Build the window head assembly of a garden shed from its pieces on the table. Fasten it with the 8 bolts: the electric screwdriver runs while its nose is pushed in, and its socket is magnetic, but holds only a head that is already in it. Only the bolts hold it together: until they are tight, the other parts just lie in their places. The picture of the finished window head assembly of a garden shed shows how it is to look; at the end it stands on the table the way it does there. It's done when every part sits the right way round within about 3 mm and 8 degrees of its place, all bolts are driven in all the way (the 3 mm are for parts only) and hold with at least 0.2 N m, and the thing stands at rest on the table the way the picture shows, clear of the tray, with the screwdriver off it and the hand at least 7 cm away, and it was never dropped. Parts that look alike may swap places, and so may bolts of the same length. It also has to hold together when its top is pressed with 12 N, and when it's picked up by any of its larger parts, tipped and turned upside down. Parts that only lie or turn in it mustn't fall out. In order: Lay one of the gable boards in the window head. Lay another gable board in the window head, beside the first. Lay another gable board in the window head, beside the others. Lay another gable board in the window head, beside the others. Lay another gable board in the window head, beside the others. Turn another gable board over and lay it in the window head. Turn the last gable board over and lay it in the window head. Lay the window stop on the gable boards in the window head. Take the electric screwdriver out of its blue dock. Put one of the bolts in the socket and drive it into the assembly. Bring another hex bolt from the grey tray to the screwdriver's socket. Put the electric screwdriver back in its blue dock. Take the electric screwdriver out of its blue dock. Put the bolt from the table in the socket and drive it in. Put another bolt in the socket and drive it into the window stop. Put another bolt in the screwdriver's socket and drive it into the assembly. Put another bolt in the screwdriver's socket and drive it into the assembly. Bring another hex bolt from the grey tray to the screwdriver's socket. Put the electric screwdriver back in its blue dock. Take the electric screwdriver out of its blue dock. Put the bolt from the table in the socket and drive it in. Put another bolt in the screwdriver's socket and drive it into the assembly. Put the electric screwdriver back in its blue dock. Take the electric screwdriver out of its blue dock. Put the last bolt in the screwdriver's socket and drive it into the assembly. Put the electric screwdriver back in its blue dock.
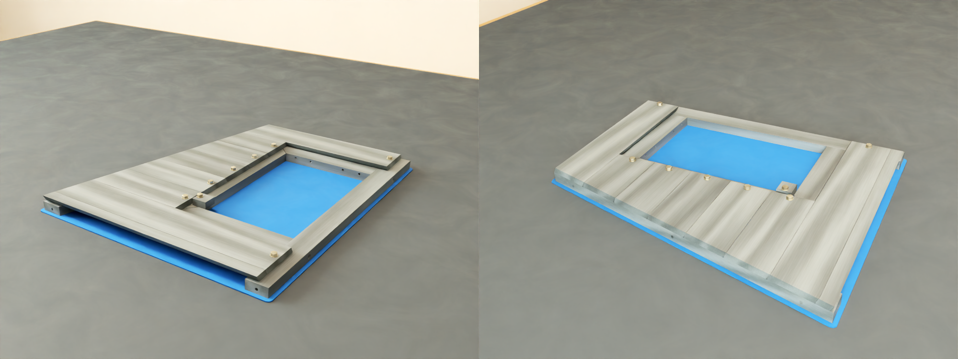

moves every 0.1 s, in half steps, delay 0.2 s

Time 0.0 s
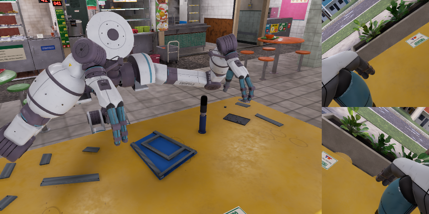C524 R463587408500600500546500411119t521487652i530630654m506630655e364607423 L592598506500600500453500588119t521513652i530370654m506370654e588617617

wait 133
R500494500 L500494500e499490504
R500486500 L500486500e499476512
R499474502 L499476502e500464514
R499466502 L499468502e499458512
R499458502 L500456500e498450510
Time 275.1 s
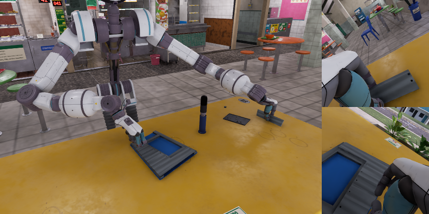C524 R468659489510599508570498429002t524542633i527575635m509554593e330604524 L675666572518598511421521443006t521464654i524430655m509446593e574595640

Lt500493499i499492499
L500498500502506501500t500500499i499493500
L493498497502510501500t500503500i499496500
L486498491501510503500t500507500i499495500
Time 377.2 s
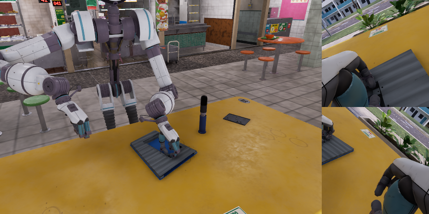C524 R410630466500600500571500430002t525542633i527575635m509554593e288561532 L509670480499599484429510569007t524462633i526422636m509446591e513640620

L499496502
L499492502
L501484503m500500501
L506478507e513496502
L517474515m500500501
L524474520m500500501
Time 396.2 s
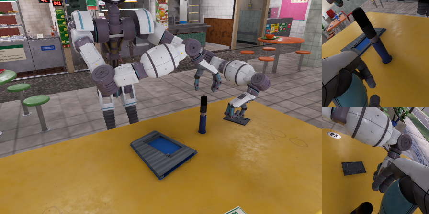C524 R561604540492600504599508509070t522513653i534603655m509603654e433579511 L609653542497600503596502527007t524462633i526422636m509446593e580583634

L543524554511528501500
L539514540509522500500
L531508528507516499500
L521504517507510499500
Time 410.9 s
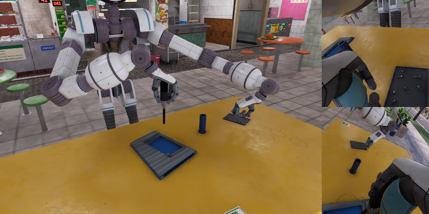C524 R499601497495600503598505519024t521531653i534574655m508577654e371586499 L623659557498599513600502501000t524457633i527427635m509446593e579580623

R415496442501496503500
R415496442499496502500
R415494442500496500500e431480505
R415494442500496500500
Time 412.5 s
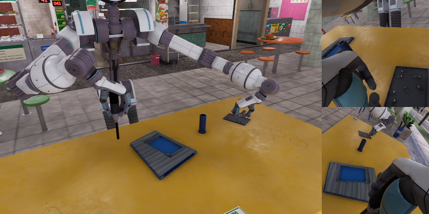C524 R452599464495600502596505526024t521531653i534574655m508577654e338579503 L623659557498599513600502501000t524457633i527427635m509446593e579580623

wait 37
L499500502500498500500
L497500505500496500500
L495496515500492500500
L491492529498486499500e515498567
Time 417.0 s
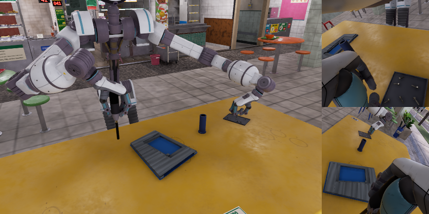C524 R452599464495600502596504526024t521531653i534574655m508577654e337579503 L619658566498599513599500517000t524457633i527427635m509446593e582581644

L479530530498468504500
L485528522498472504500
L491520515498476504500
L494510513498486504500
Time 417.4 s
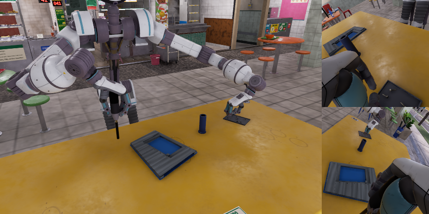C524 R452599464495600502596504526024t521531653i534574655m508577654e337579503 L614664573494599512592501539000t524457633i527427635m509446593e582581659

L497504507497494501500
hold
L499502502500498500500
hold
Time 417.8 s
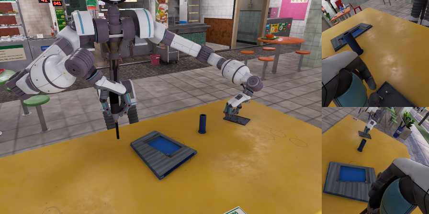C524 R452599465495600502596504526024t521531653i534574655m508577654e337579503 L613665575493599510589502546000t524457633i527427635m509446593e582581663

hold
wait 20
L495504506500504500500
L491508515500506500500
L487516523500508500500
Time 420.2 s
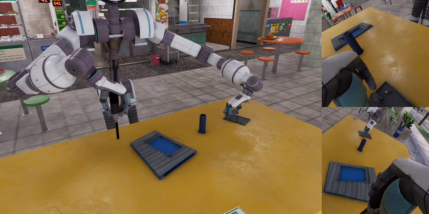C524 R452599464495600502596505526024t521531653i534574655m508577654e337579503 L613666575493599511589502545000t524457633i527427635m509446593e582581663

L485520528500510500500
L487522523
L495516511
Rm500485493 L498510504500502500500
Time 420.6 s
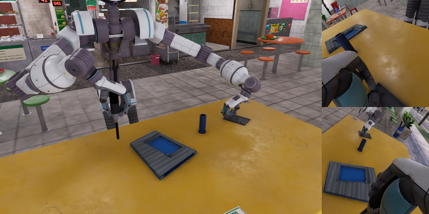C524 R452599465495600502596504526024t521531653i534574655m508577654e337579503 L610670581494599511592502540000t524457633i527427635m509446593e581581667

hold
hold
hold
hold
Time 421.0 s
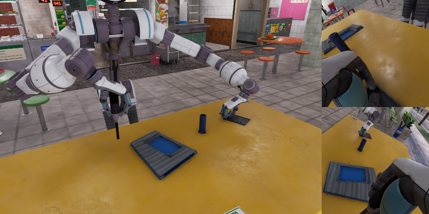C524 R452599464495600502596505526024t521531653i535574655m509577654e337579503 L610671581494599511592502539000t524457633i527427635m509446593e581582667

hold
Rt503532490 L500504500
L500510500
L500510500
L502510501
L504508502
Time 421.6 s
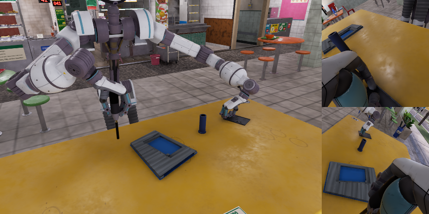C524 R452599464495600502596505526024t521531653i535574655m509577654e337579503 L610672581494599511592502539000t524457633i527427635m509446593e581583666

L505506503i500499501
L507508503
L507508503
L505506503t499502501
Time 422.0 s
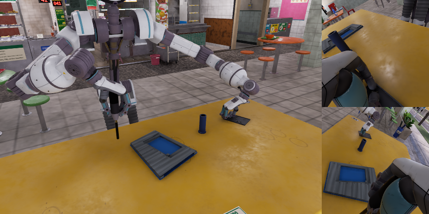C524 R452599465495600502596504526024t521531653i535574655m509577654e337579503 L610672581493599511592502539000t524456633i527426635m509446593e581583665

hold
Rt504532489 L504504502500500500500
Lt500499501i500503500
Li500501499
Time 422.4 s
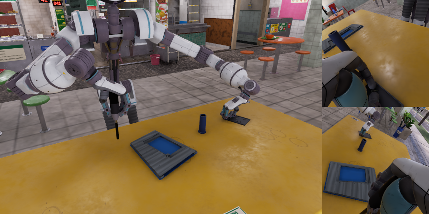C524 R452599465495600502596504526024t521531653i535574655m509577654e337579503 L611672581493599511592502539000t524456633i527426635m509446593e581583665

Lt500497499i500503498m500500498
Rt503532490 L499504502t501495498i501504498m500501496
Li501505498
Lm500500496
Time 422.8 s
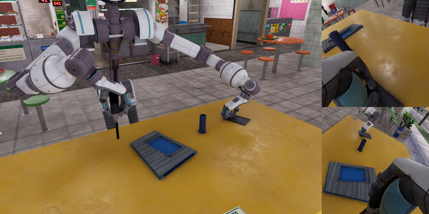C524 R452599465495600502596505526024t521531652i535574655m509577654e338579503 L612673581493599511592502539000t524454632i527428634m509446592e581583665

L500502500t500498500i500502500m500500496
Lt500498500m500500496
L500502500i500502500m500500496
L500504500t500498500m500500496
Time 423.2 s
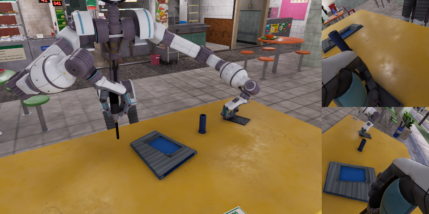C524 R452599464495600502596505526024t521531653i535574655m509577654e337579503 L611673581493599511592502539000t525450631i528432633m509446586e581583665

Li500502500m500500496
Lt500497500i500502500m500500496
Lm500499497
Lt500497499i500503499
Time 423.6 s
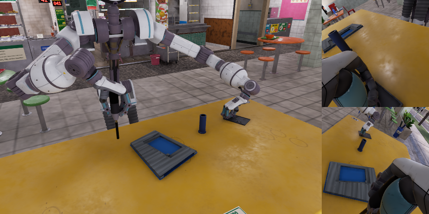C524 R452599465495600502596505526024t521531653i535574655m509577654e337579503 L611673581493599511592502539000t525450631i528433634m509446582e581583665

Lt500497499m500498499
hold
Lm500499499
hold
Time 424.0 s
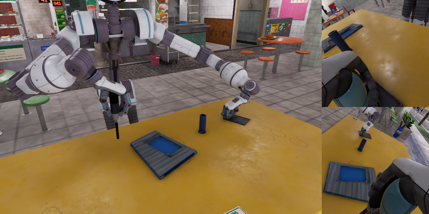C524 R452599465495600502596505526024t521531653i535574655m509577654e338579503 L611673581493599511592502539000t525449632i528433634m509445579e581583665

hold
Le454584494
hold
Rt504532489 L499508506t500496499
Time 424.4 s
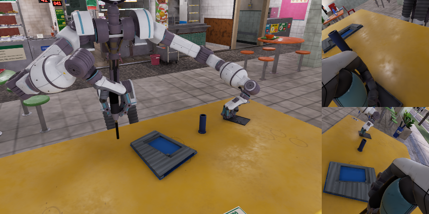C524 R452599465495600502596504526024t521531653i535574655m509577654e337579503 L611672580493599510592502539000t525449632i528433634m509444578e578587665

Lt500498500i500501500m500500501
L499506502i500502500m500500502
hold
Lt501498499i501503499
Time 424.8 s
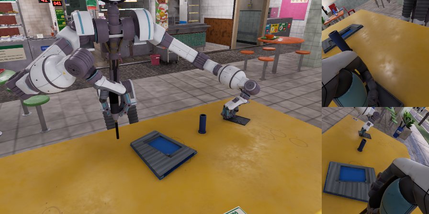C524 R452599465495600502596504526024t522531652i535574655m509577654e337579503 L611673581493599510592502539000t524449632i528433634m509444579e575594664

Lt501497498i501504498
Lm500500499
hold
Rt504532490 Lt501496499
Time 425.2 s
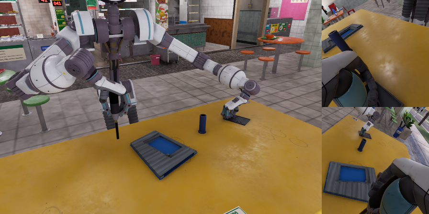C524 R452599464495600502596504526024t522531652i535574655m509577654e337579503 L611673581493599511592502539000t524449632i528433634m509444580e575594664

Lm500500499
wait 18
Lt502497499
hold
Ri496483493
hold
hold
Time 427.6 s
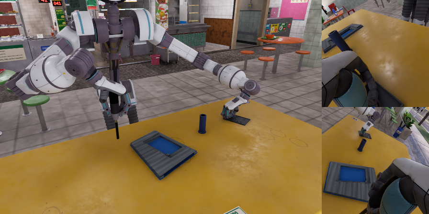C524 R452599464495600502596504526025t522531653i534574655m509577654e337579503 L611673581493599511592502539000t524449632i528433634m509444579e575594664

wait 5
L499504502
L501502503t501498500i500503499
L501492503
Rt503532489 L499482502
L484470501498504499500t501498499
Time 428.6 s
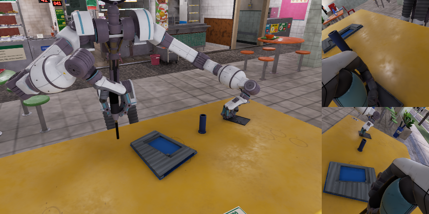C524 R452599464495600502596505526025t522531653i534574655m509577654e338579503 L611672581493599511592502539000t524449633i528433635m509444579e575593665

L463464503496508498500m500500501
L438466500494512499500m500500502
L415476493492516498500
L401484484492518498500
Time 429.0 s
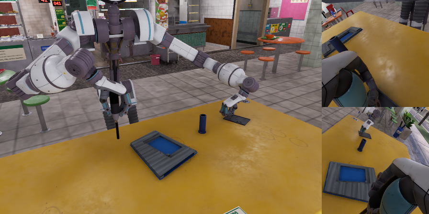C524 R452599464495600502596504526025t522531652i534574655m509577654e338579503 L606666581495599509594501535000t525449633i528433635m509444579e575591672

L397488476493516501500
L397490469493514501500
L397490465493512501500e491512500
L400488459494512504500
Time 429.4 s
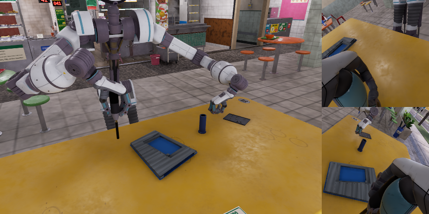C524 R452599465495600502596504526025t522531652i534574655m509577654e337579503 L585662577498600504597501523000t525449633i528433635m509444581e573592678

L404488459494512504500
L405492457492510503500
L408490452490510502500
Rt503532490 L408492452490512502500
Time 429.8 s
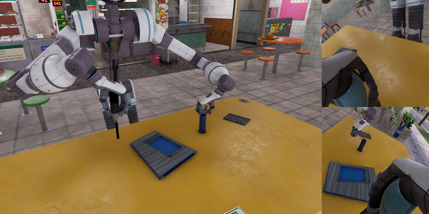C524 R452599465495600502596505526025t522531652i534574655m509577654e337579503 L564660568498600500599502514000t525449633i528433635m509444581e571596675

L410492451490512502500
L412490447490512502500
L413488446488512503500
L417490441483514503500
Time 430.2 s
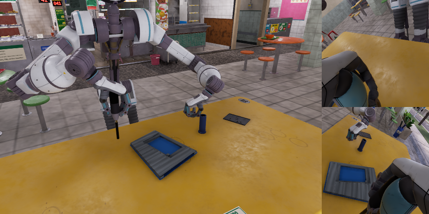C524 R452599465495600502596505526025t521531653i534574655m509577654e338578503 L541658556497600492600504504000t525449633i528433635m509444581e567604666

L425494438478516505500
L446498441473516505500
L471502449471516506500
Ri497484494 L496506463468516507500
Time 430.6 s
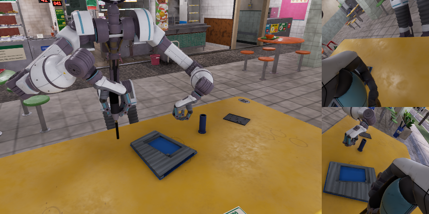C524 R452599464495600502596505526025t521531653i534574655m509577654e338578503 L526657543493598480600506493000t525449633i528433635m509444581e562612657

L516510475466514506500
L531512486464512505500
L538514494464512505500
L540516499464510505500
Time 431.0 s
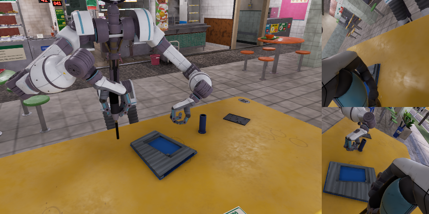C524 R452599464495600502596505526024t522531653i535574655m509577654e337578503 L527658534484589456598507479000t525449633i528434635m509444581e559615658

L539516503464508505500
L530514501464508505500
L522512499465506503500
L510508498465504503500
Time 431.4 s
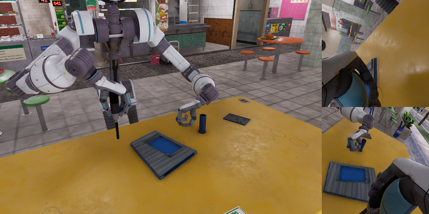C524 R452599464495600502596504526024t522531653i535574655m509577654e337579503 L534660534477575438596505471000t525449633i528434634m509444581e555617666

L500506496470504503500
L495504496479504503500
L494502495488502501500
L495502497496500500500
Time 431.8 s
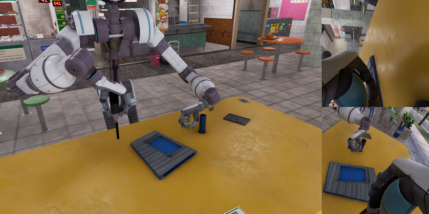C524 R452599465495600502596504526024t522531653i535574655m509577654e337578503 L536661532472558424594501466000t525449633i528434634m509444581e550621669

hold
hold
hold
hold
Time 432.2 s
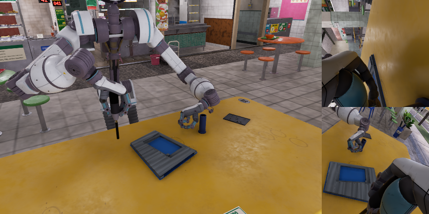C524 R452599464495600502596505526024t522531653i535574655m509577654e337578503 L535661532471555422594500466000t525449633i528434634m509444581e549622669

hold
hold
hold
Lt500498499
hold
hold
hold
hold
hold
hold
hold
hold
hold
Rm499484493
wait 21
Re490480493
Re481458489
Re477448487 L500498500
Re479448488
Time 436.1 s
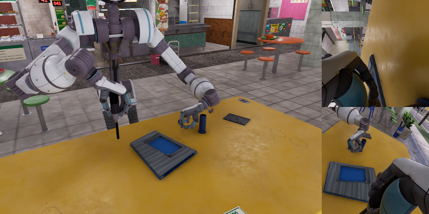C524 R452600465494600502596505526024t522531653i535574655m509577654e336574502 L535662532471555422594500466000t525449633i528434634m509444581e549622669

Re480450491
Re482448491
Re485448491
Re488460492
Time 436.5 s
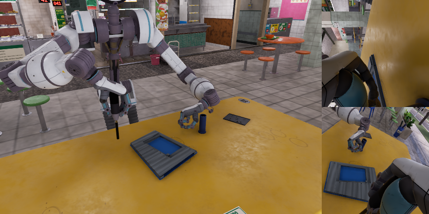C524 R452599465494600502596505526024t522531653i535574655m509577654e331563500 L535661531471555422594500466000t525449633i528434634m509444581e549622669

hold
hold
L500500500
hold
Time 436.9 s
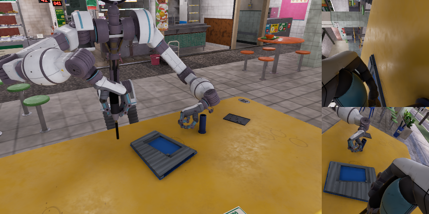C524 R452599464495600502596505526024t522531653i535574655m509577654e330558499 L535661531471555422594500466000t525449633i528434634m509444581e549622669

hold
Lt499498499
hold
R503498504501498498500
R508498506502496496500 Lt500498499
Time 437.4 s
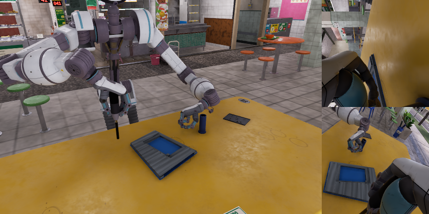C524 R452599464495600502596505526024t522531653i535574655m509577654e330558499 L535661531471555422594500466000t524449633i528434634m509444581e549622669

R520502514502494492500
R531504523500488487500
R542506533500482480500e510520502
R552508540500480476500
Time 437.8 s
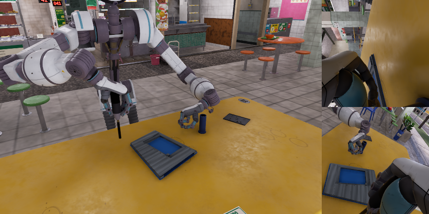C524 R455600467499600503595500530024t522531653i535574655m509577654e331561499 L535661531471555422594500466000t524449633i528434634m509444581e549622669

R560510546499478475500
R564510548499476475500
R566506547500474476500e538538498
R569508550499474478500
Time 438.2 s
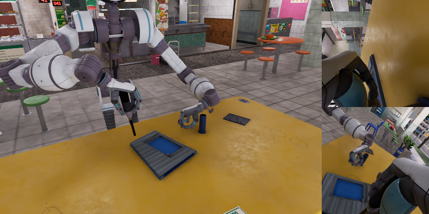C524 R468602476516599504588484545024t522531653i535574655m509577654e336568500 L535661532471555422594500466000t524449633i528434634m509444581e549622669

R573508552498474481500
R575508553499474484500e565534493
R577504552500474487500
R579506553500472491500t504533489 Lt501498499
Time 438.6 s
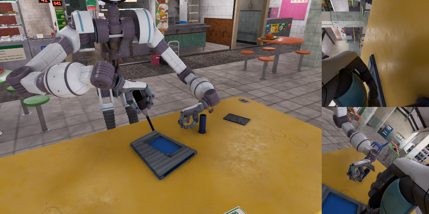C524 R484604487530595507574472561024t522531653i535574655m509577654e348576499 L535661531472555422594500466000t524449633i528434634m509444581e549622669

R583504554501472494500e594516489
R583506554501472498500
R583508554501472503500
R582510552502470505500e619496496
